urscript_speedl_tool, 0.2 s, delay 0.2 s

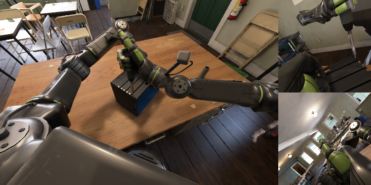R -90 190 266, -98 -10 -15, -13 -17 98, 0, tips 64 95 80, 22 34 63, 6 32 58, -12 29 54, -28 42 70. L -7 374 406, 4 92 -39, -78 27 57, 3, tips 18 -34 106, 18 -60 108, 6 -44 74, -10 -40 66, -21 -39 60. Base. Camera 607, 0 81 59, 100 0 0

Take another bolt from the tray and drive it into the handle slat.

speedl(in_tool([-0.009, -0.004, -0.002, 0.00, 0.00, 0.00]), a=5) # right
rq_move(255) # right
set_thumb([0.000, 0.000, 0.000]) # right
set_index([0.000, 0.000, 0.000]) # right
set_middle([0.000, 0.000, 0.000]) # right
set_ring([0.000, 0.000, 0.000]) # right
set_little([0.000, 0.000, 0.000]) # right
speedl(in_tool([0.000, 0.000, 0.000, 0.00, 0.00, 0.00]), a=5) # left
rq_move(249) # left
set_thumb([0.000, 0.000, 0.000]) # left
set_index([0.000, 0.000, 0.000]) # left
set_middle([0.000, 0.000, 0.000]) # left
set_ring([0.000, 0.000, 0.000]) # left
set_little([0.000, 0.000, 0.000]) # left
set_base([0.000, 0.000, 0.00])
